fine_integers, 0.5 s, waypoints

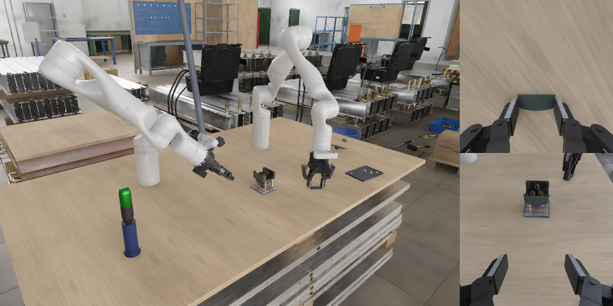R 403 -199 130, 0 74 -67, 100 0 0, 72. L 537 182 23, 0 0 -100, -58 -82 0, 46. Camera 1218 -855 645, -71 59 -38, 64 77 1
40339,-19903,13039,-17264,-17252,-7633,7219,53719,18155,2265,29929,-9517,62,4600

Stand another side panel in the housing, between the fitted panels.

40339,-19904,13038,-17254,-17249,-7650,7218,53568,18179,1987,29923,-9511,112,3377
